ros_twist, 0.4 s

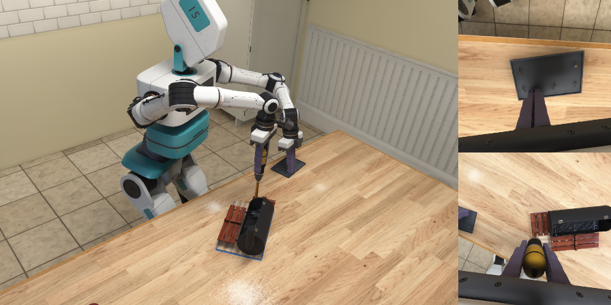R 475 -111 197, 1 0 -100, 0 -100 0, 36. L 510 178 17, 17 -3 -98, 16 99 0, 2. Base. Camera 935 -1310 1094, -37 75 -55, 88 48 6

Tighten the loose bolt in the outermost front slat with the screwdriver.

right_twist: {linear: {x: 0.000, y: 0.000, z: -0.010}, angular: {x: 0.00, y: 0.00, z: 0.00}}
right_gripper: {position: 0.026}
left_twist: {linear: {x: 0.000, y: 0.000, z: 0.000}, angular: {x: 0.00, y: 0.00, z: 0.00}}
left_gripper: {position: 0.000}
cmd_vel: {linear: {x: 0.000, y: 0.000}, angular: {z: 0.000}}
